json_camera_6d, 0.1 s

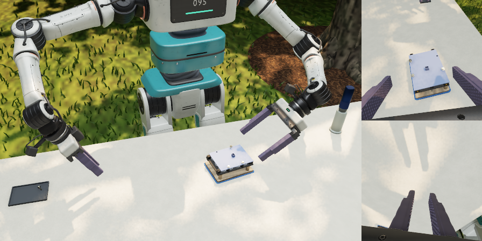R -266 149 1060, 43 63 64, -49 -44 76, 30. L 239 74 1112, -76 62 19, -28 -57 77, 128. Base. Camera 831, 0 -80 -60
{"right": {"position": [-0.266, 0.149, 1.060], "rotation": [-0.760, 0.638, -0.122, -0.487, -0.436, 0.757], "gripper": 0.030}, "left": {"position": [0.239, 0.074, 1.112], "rotation": [-0.588, -0.534, -0.608, -0.278, -0.573, 0.771], "gripper": 0.128}, "base": [0.000, 0.000, 0.000]}

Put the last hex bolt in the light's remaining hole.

{"right": {"position": [-0.321, 0.151, 1.059], "rotation": [-0.935, 0.346, 0.084, -0.171, -0.644, 0.746], "gripper": 0.030}, "left": {"position": [0.238, 0.074, 1.112], "rotation": [-0.588, -0.534, -0.608, -0.278, -0.573, 0.771], "gripper": 0.128}, "base": [0.000, 0.000, 0.000]}
